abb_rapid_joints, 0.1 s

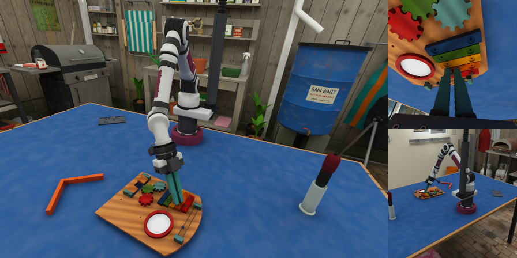R joints -7 41 110 55 27 -116, 430 143 45, 22 39 -90, -86 52 1, 6. Camera 786 292 485, -85 -28 -46, -34 94 7
MoveAbsJ [-7.5,41.5,110.4,55.4,27.4,-115.6], vmax, fine, tool0;
g_MoveTo 6.0;

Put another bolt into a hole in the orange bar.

MoveAbsJ [-7.5,41.7,110.3,55.9,27.2,-116.1], vmax, fine, tool0;
g_MoveTo 0.0;
